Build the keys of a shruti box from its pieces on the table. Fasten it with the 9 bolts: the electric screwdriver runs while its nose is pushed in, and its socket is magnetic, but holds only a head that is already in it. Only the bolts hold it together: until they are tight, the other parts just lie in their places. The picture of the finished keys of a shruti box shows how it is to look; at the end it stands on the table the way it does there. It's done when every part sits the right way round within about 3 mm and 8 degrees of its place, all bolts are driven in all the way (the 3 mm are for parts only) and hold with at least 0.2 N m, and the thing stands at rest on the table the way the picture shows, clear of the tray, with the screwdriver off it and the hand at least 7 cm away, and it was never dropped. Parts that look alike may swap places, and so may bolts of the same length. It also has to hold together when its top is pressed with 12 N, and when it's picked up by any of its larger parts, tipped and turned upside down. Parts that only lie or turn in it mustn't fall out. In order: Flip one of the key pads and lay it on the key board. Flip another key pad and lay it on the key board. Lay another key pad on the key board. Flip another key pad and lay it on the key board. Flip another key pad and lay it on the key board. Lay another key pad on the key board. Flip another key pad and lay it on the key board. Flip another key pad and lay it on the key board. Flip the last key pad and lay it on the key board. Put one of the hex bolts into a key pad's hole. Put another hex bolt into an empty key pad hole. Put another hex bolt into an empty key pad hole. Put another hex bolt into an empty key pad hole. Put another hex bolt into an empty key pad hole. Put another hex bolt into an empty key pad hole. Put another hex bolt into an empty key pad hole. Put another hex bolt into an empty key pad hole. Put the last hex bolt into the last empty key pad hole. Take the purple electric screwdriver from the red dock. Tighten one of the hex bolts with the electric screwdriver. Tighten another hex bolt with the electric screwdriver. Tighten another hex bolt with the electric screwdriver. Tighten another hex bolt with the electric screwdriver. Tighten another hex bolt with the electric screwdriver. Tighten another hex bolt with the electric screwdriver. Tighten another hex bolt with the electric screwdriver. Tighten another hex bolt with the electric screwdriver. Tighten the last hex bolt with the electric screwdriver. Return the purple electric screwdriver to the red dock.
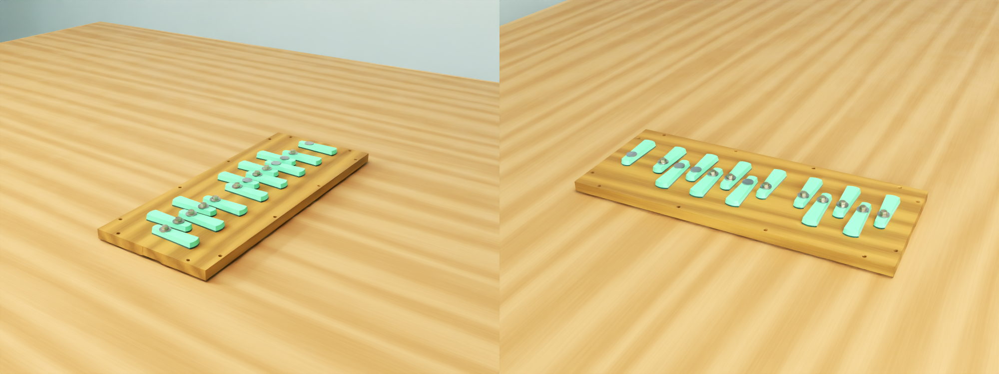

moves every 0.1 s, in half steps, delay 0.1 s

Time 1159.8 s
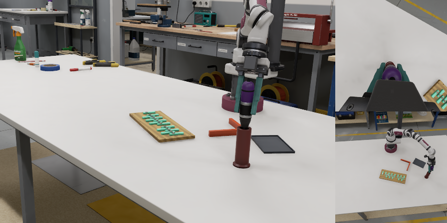C516 R556572513484593468408499540032

R498506499
R497506500
R499506502
R502506501
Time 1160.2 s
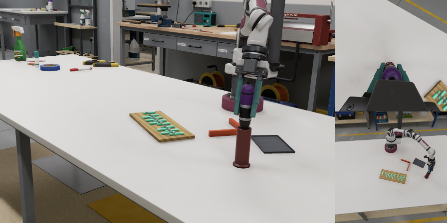C516 R555574512484593467408499540032

R502504501
R500502500
hold
hold
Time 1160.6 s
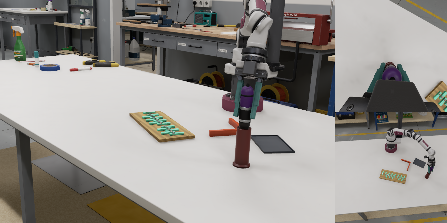C516 R555575512484593467408499540032

hold
hold
R500500500500500500516
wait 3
R502498501
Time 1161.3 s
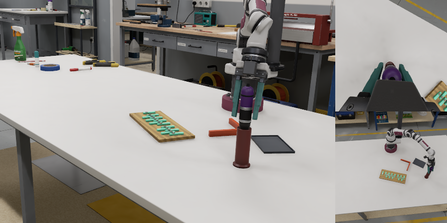C516 R555576512485593467408499540048

R502482501
R500462500
R500442500
R501426498
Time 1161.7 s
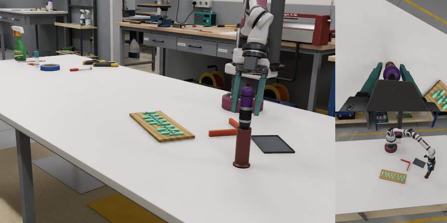C516 R556571513485593467408499540048

R502420501
R499422504
R499440502
R498460499
